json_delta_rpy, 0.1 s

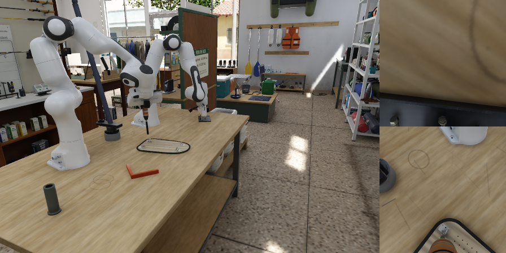R 256 24 234, -38 40 -83, 69 72 3, 33. L 386 607 18, 0 0 -100, -55 84 0, 7. Camera 1134 -1221 605, -40 86 -32, 91 42 -2

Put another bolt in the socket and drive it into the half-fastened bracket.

{"right": {"grip": 0.29}, "left": {"position": {"x": -0.3, "y": 0.1, "z": -0.9}, "grip": 0.11}}
